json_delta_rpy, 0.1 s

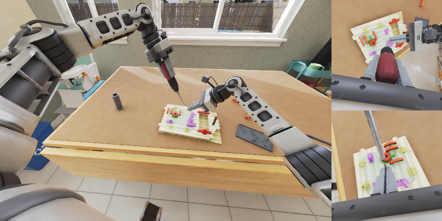R 555 52 99, 0 71 -71, 100 0 0, 2. L 553 168 257, 0 -48 -88, -42 -80 43, 34. Base. Head 20 42. Camera 119 29 458, 70 25 -67, 34 -94 0

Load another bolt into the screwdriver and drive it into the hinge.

{"right": {"position": {"x": 2.1, "y": 1.2, "z": -5.5}, "grip": 0.00}, "left": {"position": {"x": -0.2, "y": -1.4, "z": -3.6}, "grip": 0.00}}
